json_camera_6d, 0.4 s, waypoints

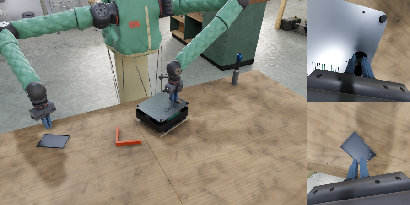R -543 118 1259, 2 82 57, -60 47 -65, 8. L 117 -13 1431, 3 82 57, 72 -42 56, 20. Camera 913, -2 -82 -57
{"right": {"position": [-0.543, 0.118, 1.259], "rotation": [0.801, 0.326, -0.502, -0.598, 0.466, -0.652], "gripper": 0.008}, "left": {"position": [0.117, -0.013, 1.431], "rotation": [-0.696, -0.392, 0.602, 0.717, -0.416, 0.559], "gripper": 0.020}}

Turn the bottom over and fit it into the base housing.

{"right": {"position": [-0.544, 0.117, 1.259], "rotation": [0.801, 0.325, -0.503, -0.598, 0.466, -0.652], "gripper": 0.009}, "left": {"position": [0.116, 0.003, 1.442], "rotation": [-0.696, -0.393, 0.601, 0.718, -0.401, 0.569], "gripper": 0.036}}
